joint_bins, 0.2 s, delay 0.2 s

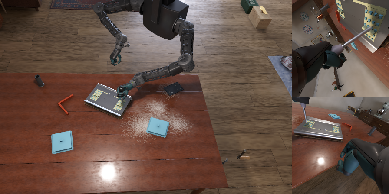R joints 62 55 -93 132 22 -69 102, 428 -107 94, 3 27 -96, 99 -13 0, 3, tips 17 34 106, 18 60 108, 7 43 74, -10 40 66. L joints 85 40 -117 93 -21 -49 32, 719 209 177, 86 50 -11, -49 87 9, 0, tips 36 -63 103, 20 -35 71, 6 -34 71, -9 -31 65. Torso joints 404. Base. Camera 1348 837 1419, -50 -33 -80, -64 77 8

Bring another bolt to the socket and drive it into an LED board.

128 128 128 128 128 128 128 7 128 128 128 128 128 128 128 128 128 128 128 128 128 128 128 128 127 128 128 0 128 128 128 128 128 128 128 128 128 128 128 128 128 128 128 128
